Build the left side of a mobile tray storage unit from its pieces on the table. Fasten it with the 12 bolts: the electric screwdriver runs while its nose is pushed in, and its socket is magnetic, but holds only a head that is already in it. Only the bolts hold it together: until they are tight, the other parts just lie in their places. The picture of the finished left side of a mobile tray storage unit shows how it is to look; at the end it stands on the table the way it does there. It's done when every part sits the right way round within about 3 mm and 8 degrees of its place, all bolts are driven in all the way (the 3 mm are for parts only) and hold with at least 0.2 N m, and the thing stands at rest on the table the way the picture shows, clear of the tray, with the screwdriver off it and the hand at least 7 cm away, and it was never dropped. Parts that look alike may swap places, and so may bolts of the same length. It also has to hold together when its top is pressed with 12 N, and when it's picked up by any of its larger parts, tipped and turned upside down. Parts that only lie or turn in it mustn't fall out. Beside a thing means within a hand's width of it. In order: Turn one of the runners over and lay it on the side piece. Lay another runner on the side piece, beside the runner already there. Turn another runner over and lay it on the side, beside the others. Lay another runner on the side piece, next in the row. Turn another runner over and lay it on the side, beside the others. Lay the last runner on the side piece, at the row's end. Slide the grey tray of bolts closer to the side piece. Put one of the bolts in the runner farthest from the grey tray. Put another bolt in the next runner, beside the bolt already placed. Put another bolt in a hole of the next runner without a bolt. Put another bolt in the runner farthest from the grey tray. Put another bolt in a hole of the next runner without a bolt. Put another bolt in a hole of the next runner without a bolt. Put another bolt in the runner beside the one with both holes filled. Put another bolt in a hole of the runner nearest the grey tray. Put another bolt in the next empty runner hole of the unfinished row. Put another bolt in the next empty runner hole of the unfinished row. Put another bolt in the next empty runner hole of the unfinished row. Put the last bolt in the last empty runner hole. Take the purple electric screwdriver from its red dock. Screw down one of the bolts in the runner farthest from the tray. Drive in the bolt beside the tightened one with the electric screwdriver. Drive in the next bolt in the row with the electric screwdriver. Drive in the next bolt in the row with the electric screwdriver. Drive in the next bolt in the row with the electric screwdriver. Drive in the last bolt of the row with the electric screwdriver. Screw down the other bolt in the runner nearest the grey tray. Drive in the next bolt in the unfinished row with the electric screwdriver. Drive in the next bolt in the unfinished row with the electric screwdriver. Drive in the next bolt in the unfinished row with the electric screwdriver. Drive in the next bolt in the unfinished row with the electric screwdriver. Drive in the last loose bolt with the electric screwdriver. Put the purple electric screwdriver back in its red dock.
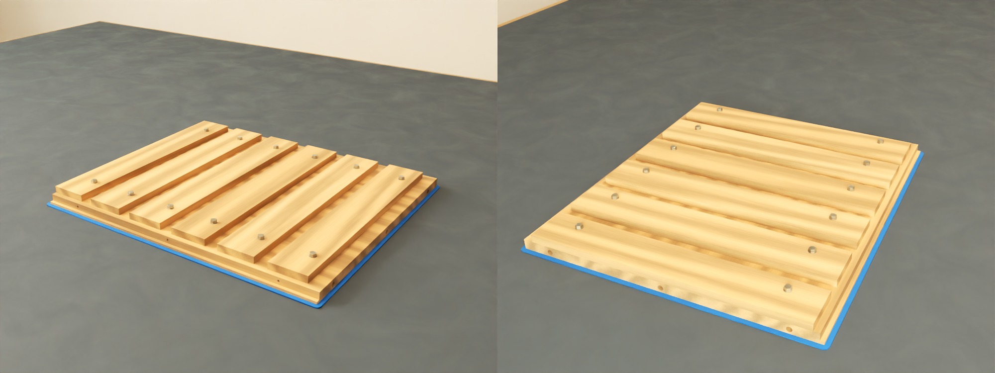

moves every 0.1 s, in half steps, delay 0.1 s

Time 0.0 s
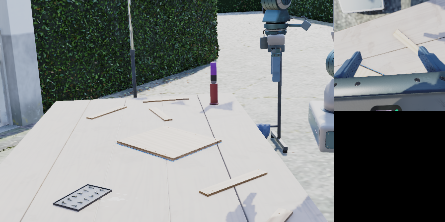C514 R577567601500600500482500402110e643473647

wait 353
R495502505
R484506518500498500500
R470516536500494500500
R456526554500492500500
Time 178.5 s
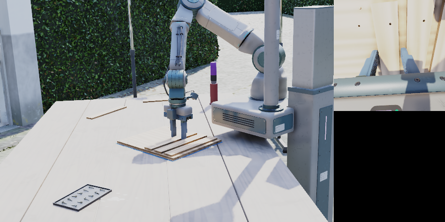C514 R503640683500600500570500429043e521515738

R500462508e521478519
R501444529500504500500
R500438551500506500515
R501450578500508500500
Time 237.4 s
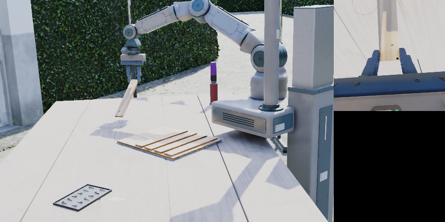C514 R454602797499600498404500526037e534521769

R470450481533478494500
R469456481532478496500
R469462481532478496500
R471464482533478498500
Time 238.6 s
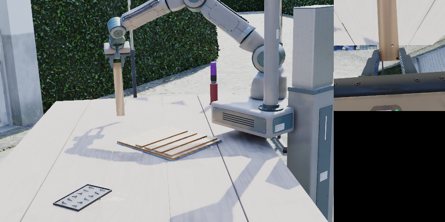C514 R436581786488577563402500481037e526508740

R473496482533480510500
R471496482533480510500
R469502483534480512500
R467510481534482514500
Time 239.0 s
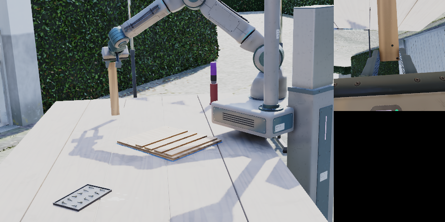C514 R431580783473559576406500467037e525507731

R468518477534484514500
R472526472532486515500
R485532463528490512509
R510534442516494508500e486514468
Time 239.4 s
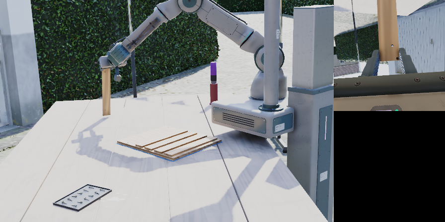C514 R424583779459537584410500456037e519511723

R533530424505498503500
R546534419493500496500
R544536419484500492500
R542540420474500488500
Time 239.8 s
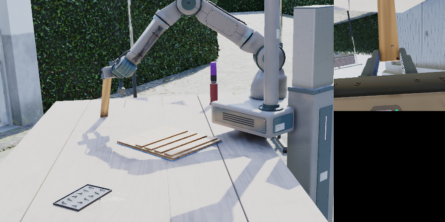C514 R429590765456531584411500454038e518512717

R541546424469502485500
R535548434465502482500
R529548443464500480500
R525548453462500481500
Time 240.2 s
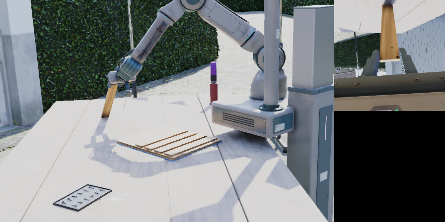C514 R436599750460550577411500454038e521508715

R524548455462500481500
R519546460462500481500
R514544466462500481500
R516546471462500481500
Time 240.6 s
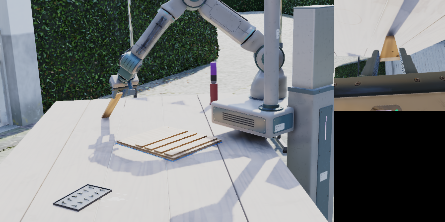C514 R441608741468573561411500454038e523507720

R517546475463500482500
R515548478463500482500
R511548479464500480500
R507548480464500480500
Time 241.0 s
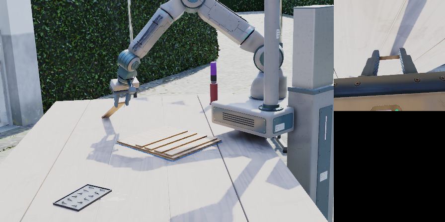C514 R444617735479589540411500454038e522509729

R507550480462500481500
R510560481463500482500e484560570
R511568485465500484500
R510570489472500486500
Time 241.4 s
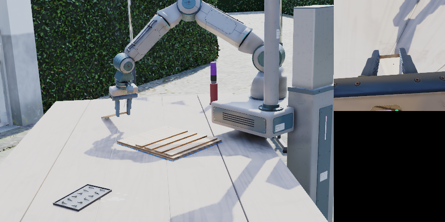C514 R446630730493599514411500454038e518522745

R506562492479500489500
R504550493486500493500
R501534498493500496514
hold
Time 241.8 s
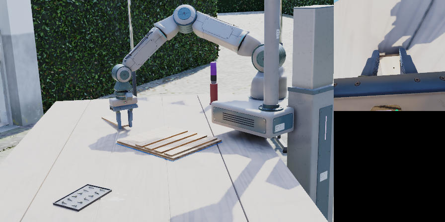C514 R447641729500600501411500454038e516531749

R500504500
hold
R499502502
R493496514
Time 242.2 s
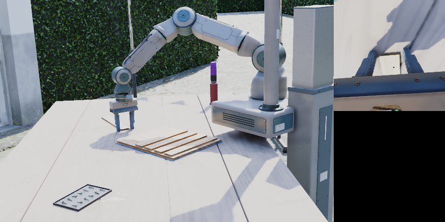C514 R447642729500600500411500454052e515532750

R485492531
R475490549
R469494559
R466500564e498536525
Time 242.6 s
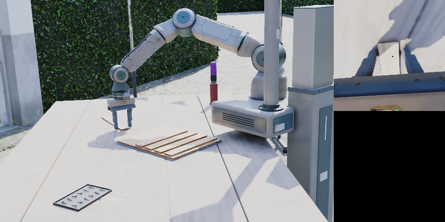C514 R443641736500600500411500454052e515534751

R467502558
R476506545
R485506531
hold
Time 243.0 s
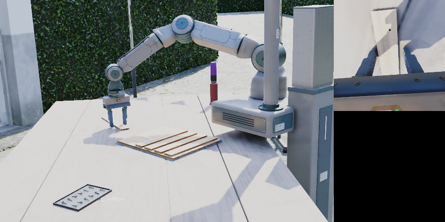C514 R438642746501600500411500454052e514541755

hold
R500500500500500502460
R500500500500500502460
R500500500500500500460
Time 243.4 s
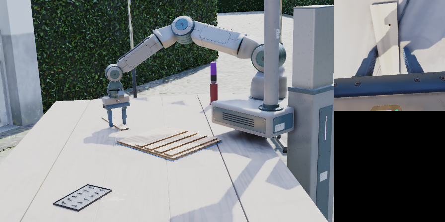C514 R437642747500600500411500454039e514542755

R500500500500500500490
R500500500500500500490
R500500500500500500490
hold
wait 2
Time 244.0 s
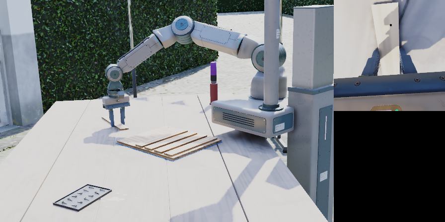C514 R437642747500600500411500454037e514542755

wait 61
R500486500
R500468500
R498442492500496500500
R497424480500490500500
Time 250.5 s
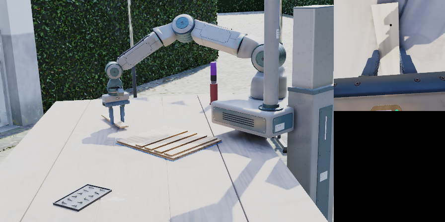C514 R437638747500600500411500454037e515540755

R494430460500480500500
R493458438500468500500
R494484425500462498500
R496494425500460500500e490502478
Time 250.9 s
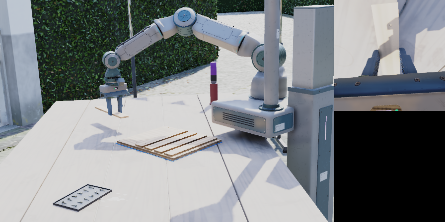C514 R436627738500600500420500440037e516533752

R501494430500460500500
R506496433500460500500
R508494434500460500500
R512496439500460500500
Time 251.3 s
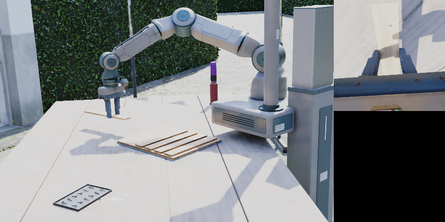C514 R436626724500600500440500420037e514533747

R515494445500460500500
R518496448500460500500
R523496453498460500500
R528498456498460500500e504492501
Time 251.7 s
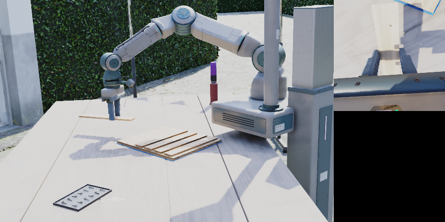C514 R439625713500600500464500407037e513531744

R532496461500460500500
R535498465500460500500
R538496470500460500500
R543498475500462498500
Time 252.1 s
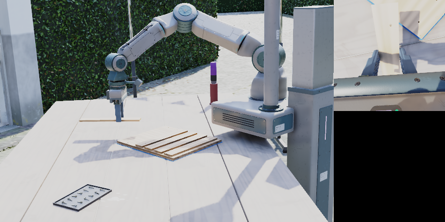C514 R446625704500600500496500400037e515527744

R546500478500462500500
R550502479500460500500e513486517
R556502486500460500500
R560502491500460498500
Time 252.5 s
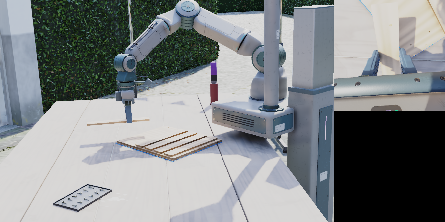C514 R455625700500600500520500402037e517525746

R563504497500460498500
R566504502500460500500
R572504507500460500500
R576504508500460500500
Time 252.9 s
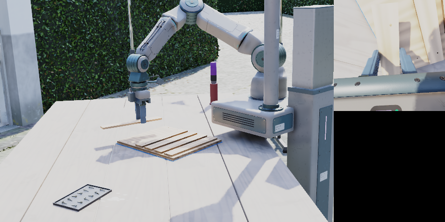C514 R468626700500600500546500411037e522520750

R576512508500462500500e527486526
R570524507500466500500
R553536505500476498500
R529538501500486498500
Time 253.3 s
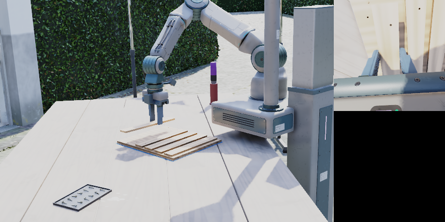C514 R482629701500600500567500426037e527517755

R512530499
R504516499
hold
hold
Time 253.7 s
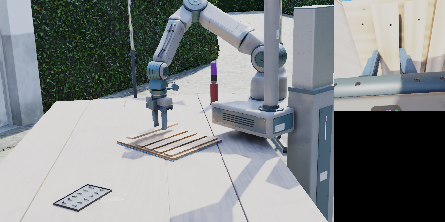C514 R485634701500600500570500428037e526519755

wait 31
R500506500
R500516502500498500500
R499522502
R498522500
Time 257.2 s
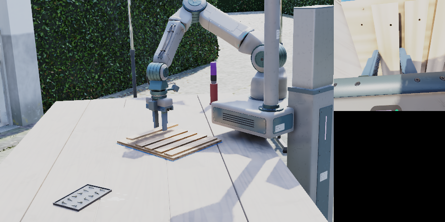C514 R485636701501600500570500428037e525520755

R500516500
R502512500
R502506500
R504504499500498500500
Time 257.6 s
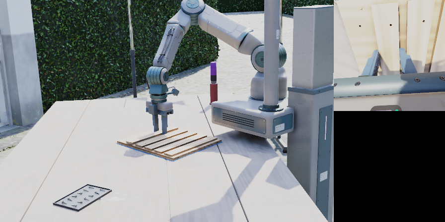C514 R485639702500600500570500429037e524522755

hold
R500502500500500500500
hold
hold
R500504502
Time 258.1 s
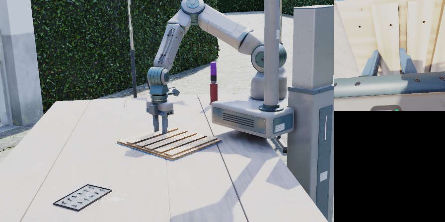C514 R485639702500600500570500429037e523522755

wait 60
R502502500500500498514
R502502500500500498506
hold
R501502498500500500500
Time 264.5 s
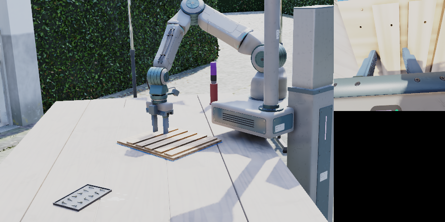C514 R484640702500600500570500429045e523522755

R500494500
R502480500e508492508
R502460500
R500444500
